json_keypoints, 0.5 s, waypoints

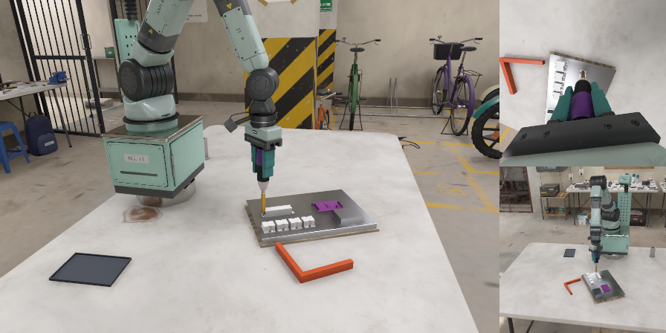R 357 -112 921, -1 0 -100, -77 63 1, 33. Camera 550 -932 1271, -25 89 -37, 97 26 -2
{"arm": {"points": [358.4, -111.3, 1041.3, 377.4, -128.4, 921.1, 336.5, -94.8, 921.5]}}

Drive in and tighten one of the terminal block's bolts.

{"arm": {"points": [358.0, -111.2, 1037.6, 364.8, -118.0, 917.6, 348.8, -104.9, 917.7]}}
